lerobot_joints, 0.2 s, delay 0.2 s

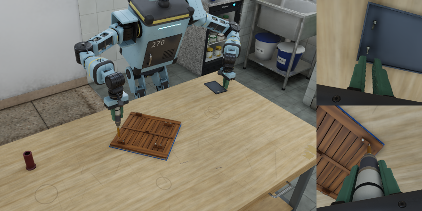R joints 98 73 -81 82 -93 87 8, 480 -544 193, 0 0 -100, 2 -100 0, 31. L joints 56 66 -65 117 -119 78 -48, 365 336 31, 0 0 -100, -99 12 0, 12. Torso joints 461. Base. Camera 1628 -1096 1143, -67 47 -57, 56 83 3
{"right_j1.pos": 98.3, "right_j2.pos": 72.7, "right_j3.pos": -81.4, "right_j4.pos": 81.5, "right_j5.pos": -93.0, "right_j6.pos": 87.1, "right_j7.pos": 7.8, "right_grip.pos": 28, "left_j1.pos": 56.4, "left_j2.pos": 65.8, "left_j3.pos": -64.6, "left_j4.pos": 116.9, "left_j5.pos": -118.9, "left_j6.pos": 77.8, "left_j7.pos": -47.6, "left_grip.pos": 11, "t1.pos": 460.9, "forward.pos": 0.0, "left.pos": 0.0, "turn_left.pos": 0.0}

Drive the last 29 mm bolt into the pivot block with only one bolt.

{"right_j1.pos": 98.3, "right_j2.pos": 72.7, "right_j3.pos": -81.4, "right_j4.pos": 81.6, "right_j5.pos": -93.0, "right_j6.pos": 87.2, "right_j7.pos": 7.9, "right_grip.pos": 1, "left_j1.pos": 56.4, "left_j2.pos": 65.8, "left_j3.pos": -64.6, "left_j4.pos": 116.9, "left_j5.pos": -118.9, "left_j6.pos": 77.7, "left_j7.pos": -47.6, "left_grip.pos": 11, "t1.pos": 461.0, "forward.pos": 0.0, "left.pos": 0.0, "turn_left.pos": 0.0}
